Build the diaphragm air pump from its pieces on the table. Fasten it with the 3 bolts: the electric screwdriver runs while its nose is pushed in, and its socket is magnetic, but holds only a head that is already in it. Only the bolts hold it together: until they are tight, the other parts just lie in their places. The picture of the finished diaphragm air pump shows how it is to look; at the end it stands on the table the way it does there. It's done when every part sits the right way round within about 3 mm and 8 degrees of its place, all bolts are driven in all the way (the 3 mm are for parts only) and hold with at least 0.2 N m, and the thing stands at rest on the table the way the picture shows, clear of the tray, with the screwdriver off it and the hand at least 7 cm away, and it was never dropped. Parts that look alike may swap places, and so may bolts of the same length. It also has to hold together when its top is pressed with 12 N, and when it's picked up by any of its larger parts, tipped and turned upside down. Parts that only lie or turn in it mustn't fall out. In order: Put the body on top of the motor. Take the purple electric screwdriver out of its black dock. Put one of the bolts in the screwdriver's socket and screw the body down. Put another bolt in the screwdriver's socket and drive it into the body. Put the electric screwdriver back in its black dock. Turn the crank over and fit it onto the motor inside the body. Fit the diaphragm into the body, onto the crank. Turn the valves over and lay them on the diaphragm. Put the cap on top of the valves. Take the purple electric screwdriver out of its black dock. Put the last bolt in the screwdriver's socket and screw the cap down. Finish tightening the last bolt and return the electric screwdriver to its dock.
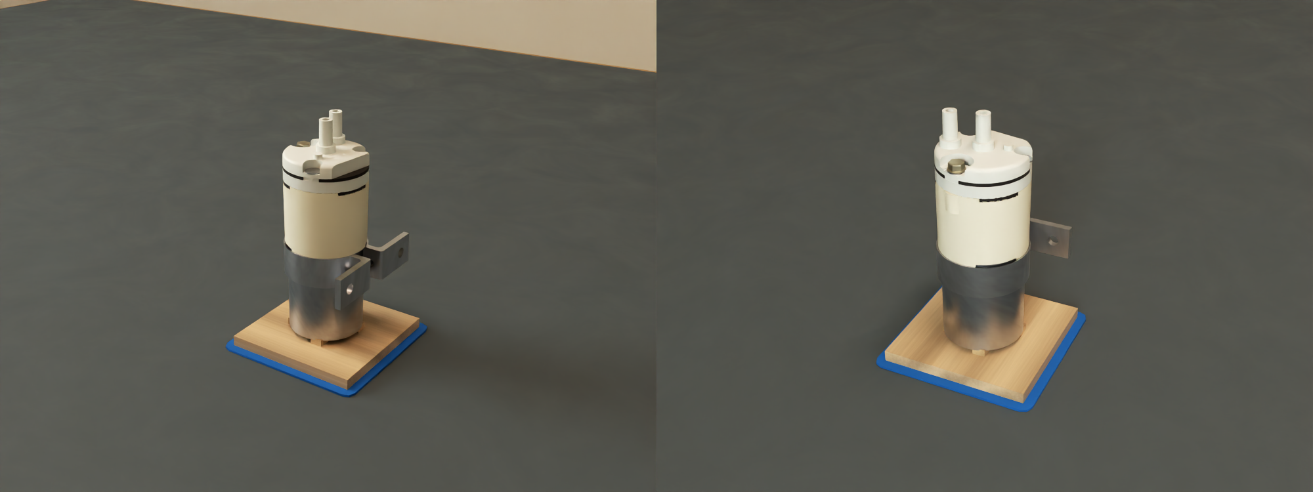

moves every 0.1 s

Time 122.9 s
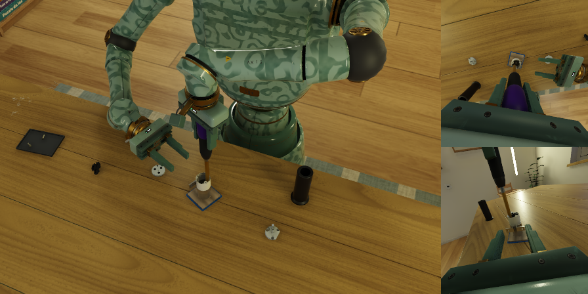C550 R469729430574514434433499426044e419714538 L486695418500600500433500574034e558630411

L501500503
L500499503
L499499502
L499500501
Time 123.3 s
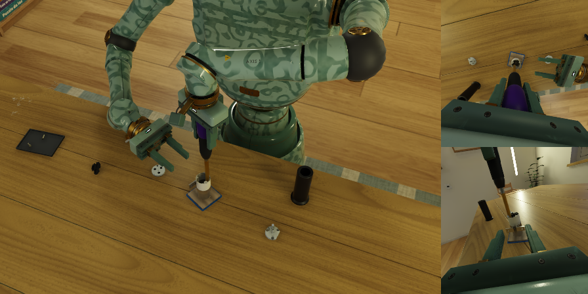C550 R469729430574514434433499426044e419714538 L486695419500600499433501574034e557629412

L500500499
hold
L502500499
L502499500
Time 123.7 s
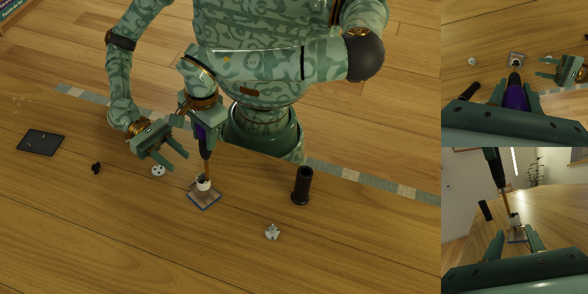C550 R469729430574514434433499426044e419714538 L486695418500600500433500574034e557630412

L502499501
L502499502
L501499502
L500499502
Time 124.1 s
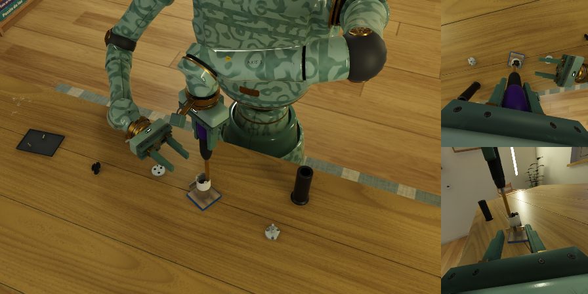C550 R469729430574514434433499426044e419714538 L486695418500600499433500574034e558630411

hold
L500499501
hold
hold
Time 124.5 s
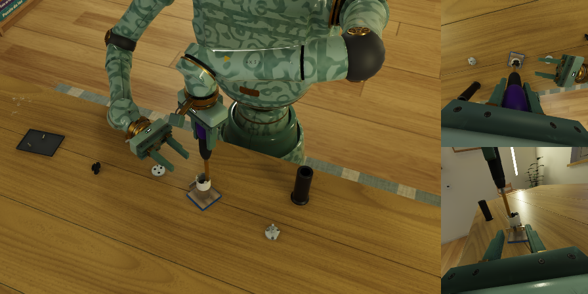C550 R469729430574514434433499426044e419714538 L486695418500600499433501574034e557630412

L501500501
hold
L501499500
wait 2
L501499501
hold
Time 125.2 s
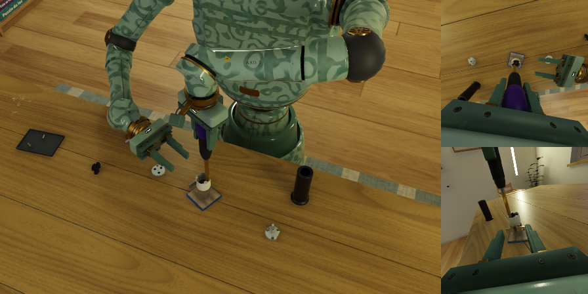C550 R469729430574514434433499426044e419714538 L486695418500600500433500574034e557630412

Le499494502
L501500501
L501502501
L501503501
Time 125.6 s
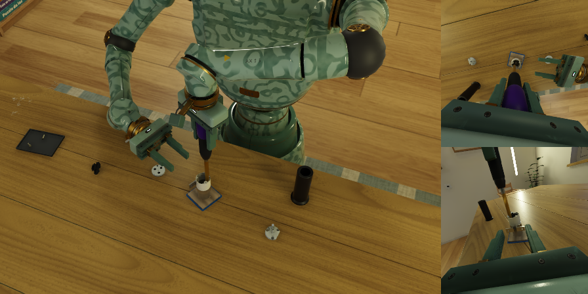C550 R469729430574514434433499426044e418714538 L486695418500600500433500574034e557628412

L501504501
hold
L501503501
L501504501
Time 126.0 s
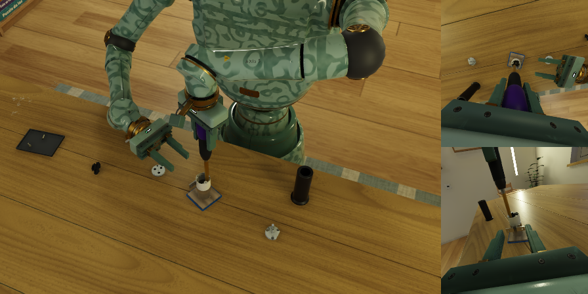C550 R469729430574514434433499426044e418714538 L486696418500600499433501574034e557628412

hold
hold
L501504501
hold
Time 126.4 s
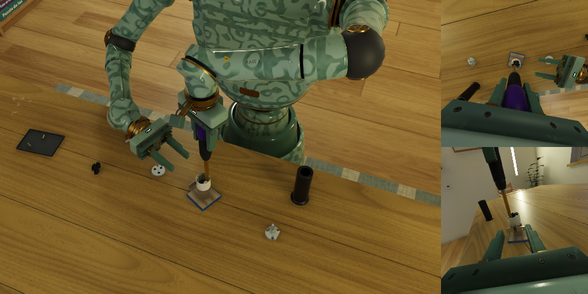C550 R469729430574514434433499426044e418714538 L486696418500600499433501574034e557629412

hold
hold
L501504501
hold
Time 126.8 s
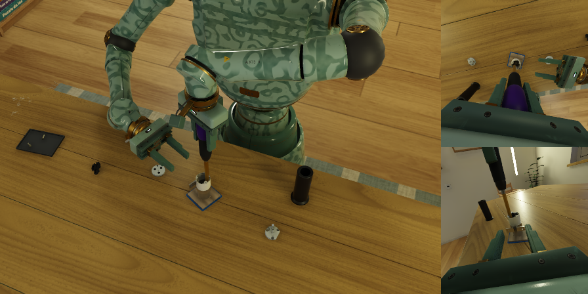C550 R469729430574514434433499426044e418714538 L486696418500600499433501574034e557629412

hold
L501504501
hold
hold
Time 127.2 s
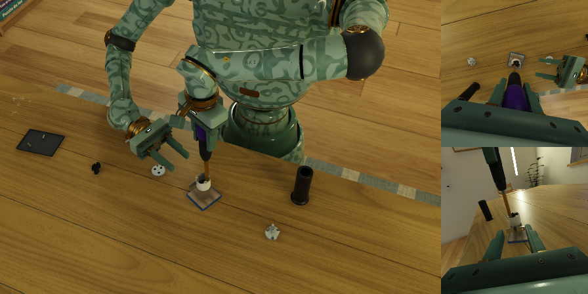C550 R469729430574514434433499426044e418714538 L486697418500600499433501574034e557629412

L501504501
hold
hold
L501504501
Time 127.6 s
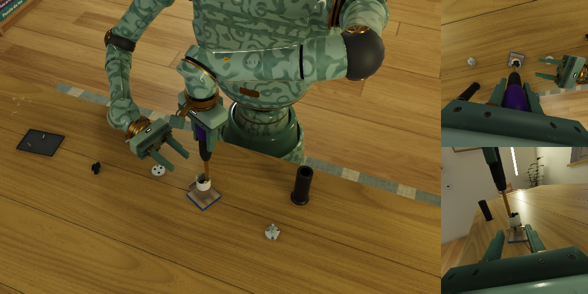C550 R469729430574514434433499426044e418714538 L486697418500600499433501574034e557629412

hold
L502505501
hold
L501504500
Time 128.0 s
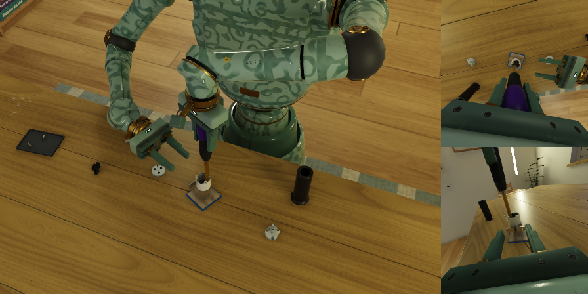C550 R469729430574514434433499426044e418714538 L486697418500600499433501574034e557629412

hold
L501504501
hold
L501505501
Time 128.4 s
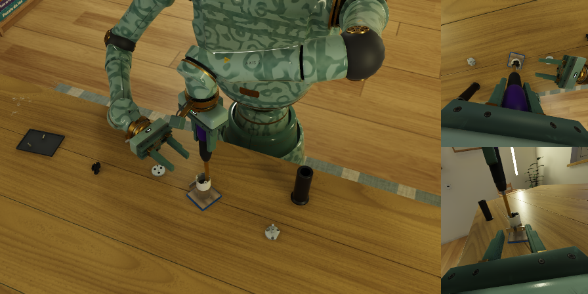C550 R469729430574514434433499426044e418714538 L486697418500600499433501574034e557629412

hold
L501504501
hold
hold
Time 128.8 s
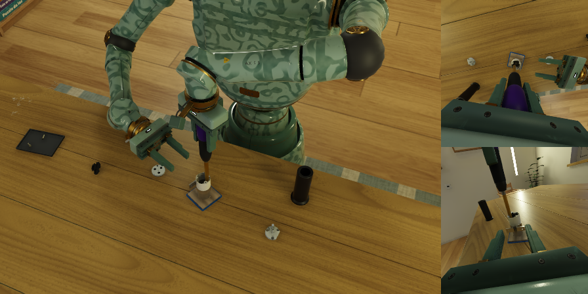C550 R469729430574514434433499426044e418714538 L486697418500600499433501574034e557629412

hold
L501505501
hold
hold
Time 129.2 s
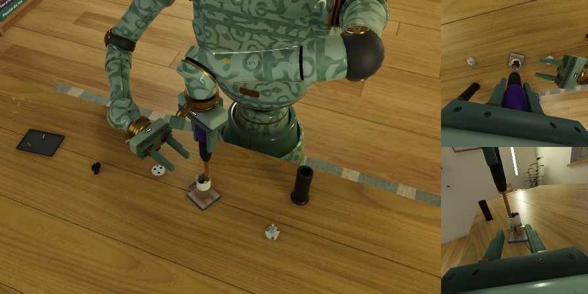C550 R469729430574514434433499426044e418714538 L486697418500600499433501574034e557629412

hold
hold
hold
hold
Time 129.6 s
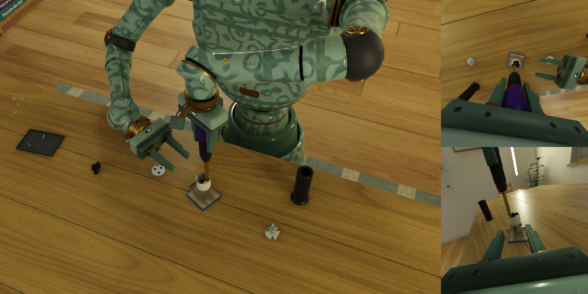C550 R469729430574514434433499426044e418714538 L486697418500600499433501574034e557629412

hold
hold
hold
L501505501
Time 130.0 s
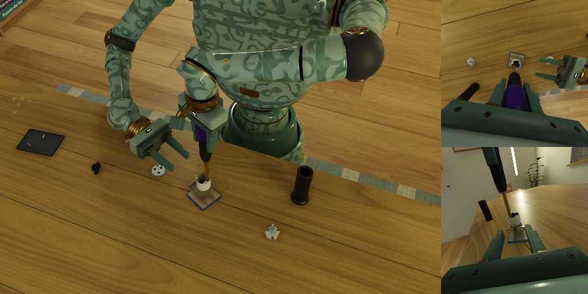C550 R469729430574514434433499426044e418714538 L486697418500600499433501574034e557629412

hold
hold
hold
hold
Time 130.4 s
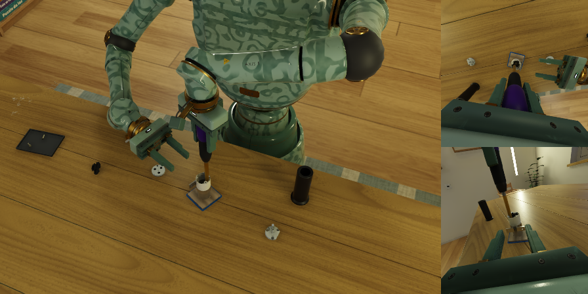C550 R469729430574514434433499426044e418714538 L486698418500600499433501574034e557630412

hold
hold
hold
hold
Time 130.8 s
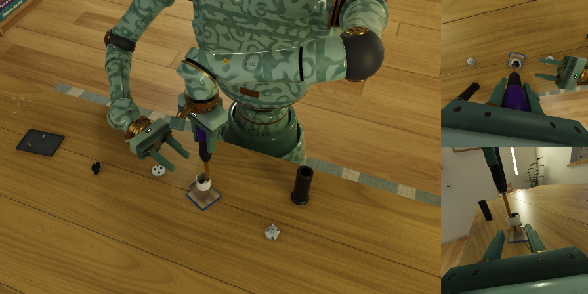C550 R469729430574514434433499426044e418714538 L486698418500600499432501574034e557630412

L502505501
hold
hold
hold
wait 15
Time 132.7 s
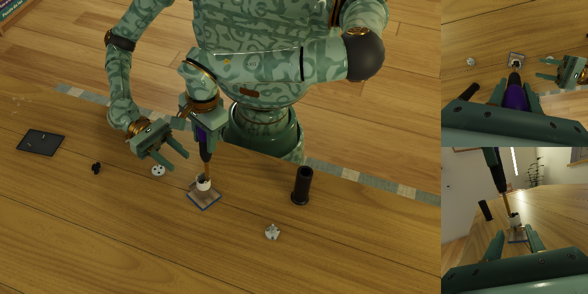C550 R469729430574514434433499426044e418714538 L486698418500600499433501574034e557630412

hold
hold
hold
hold
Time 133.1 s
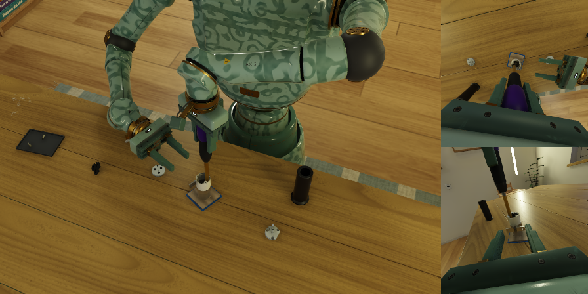C550 R469729430574514434433499426044e418714538 L486698418500600499433501574034e557630412

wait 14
R498500500501500501500 L501504501
R494499502502500502500 L501503501
R489498504503500503472 L501501501
R482498505505501504500 L502497500
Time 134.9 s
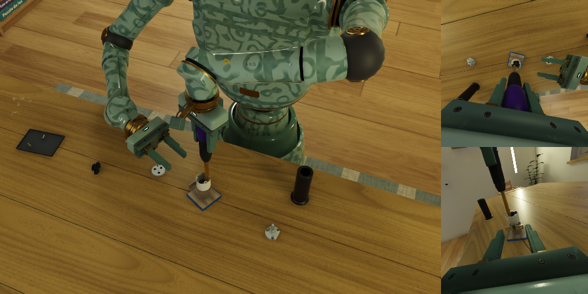C550 R466729431573517434433500426035e415712538 L486697418500600499433501574034e557629412

R474499507507501507500 L502493500
R464499510510501510500 L502489500
R457498512512501511500 L502483500500501499500
R455498513512501512500 L505482500500502499500
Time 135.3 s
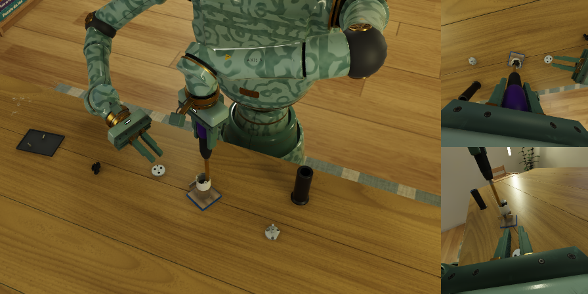C550 R451728435569536437432501427016e404699541 L486693418500600500434500575034e558627412

R455500512513502512500 L510484497500503499500
R453503513514502513500 L515485494500505498500
R451504516513502513500 L518486493500507498500
R449504516513502512500 L520489491500509500500
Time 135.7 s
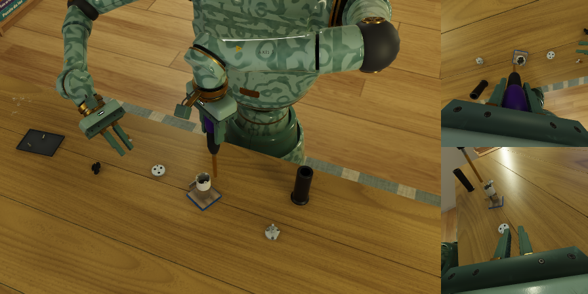C550 R431729440558559444429502429016e395684543 L492687416501600500439501579034e563624412

R450504515513501512500 L524491488500511500500
R449504515514501513500 L530492484500513500500
R448504516514502513500 L534493484500514499500
R447505516514502513500 L534495485500514499500
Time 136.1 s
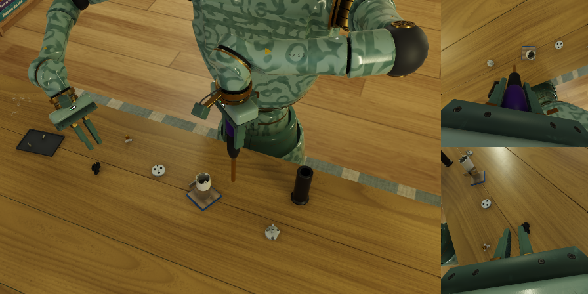C550 R408731447544578456427503432016e392675542 L504684410501600500455501589034e576626410

R447507516514501513500 L533496486500514500500
R450508516513501513500 L534495486500514500500
R452509516513502513500 L534494485500513499500
R452509516514502513500 L533494485500513499500
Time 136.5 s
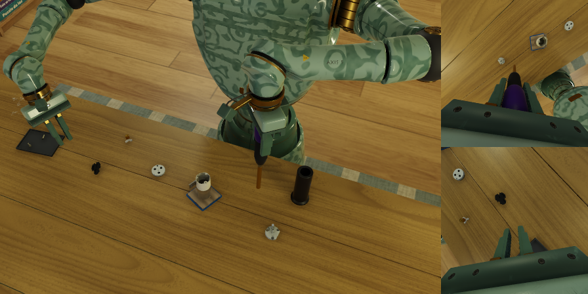C550 R386734454527592472425503434016e391672538 L518682403501600499474501597034e590629410

R452510516514501513500 L531495485500513499500
R456510515513501513500 L530496486500513500500
R461511515512501512500 L529496488500512500500
R465513513511501511500 L526496490500510499500
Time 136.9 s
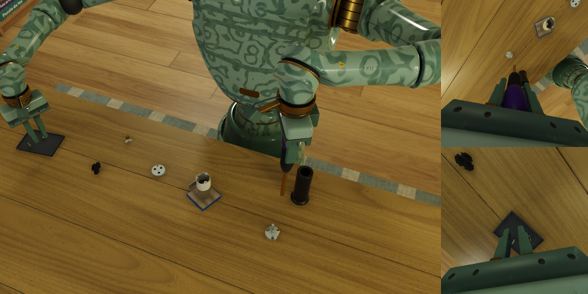C550 R367738461510599490423501437016e390673532 L531681397501600499493501600034e602632412

R469514510509501509500 L521495492500509499500
R478514507506500506500 L516495492500507500500
R487511505504500504500 L512496493500505500500
R494508502 L508498496500503500500
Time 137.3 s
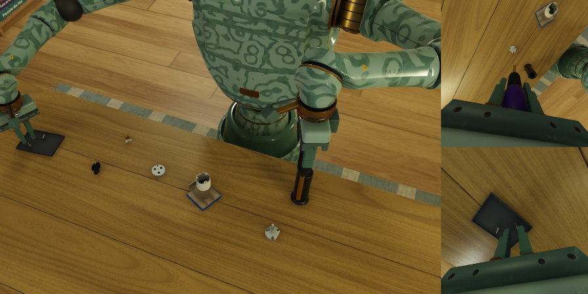C550 R357743464501600500422501438016e391675527 L538679394501600500504500600034e607634413

R498505500 L504499498
L502499500500501499500
hold
L500498501500500500500
